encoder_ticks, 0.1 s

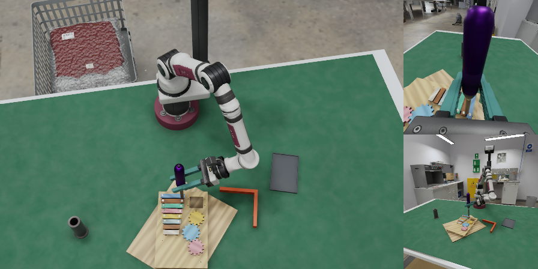R joints -26 47 102 -91 102 -60, 373 -48 163, 3 -94 -35, -100 -3 0, 30. Camera 978 -49 1504, -50 7 -87, 16 99 -1
1750,2581,3211,1013,3205,1366,30

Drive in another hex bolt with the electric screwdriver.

1744,2583,3212,1026,3215,1371,0
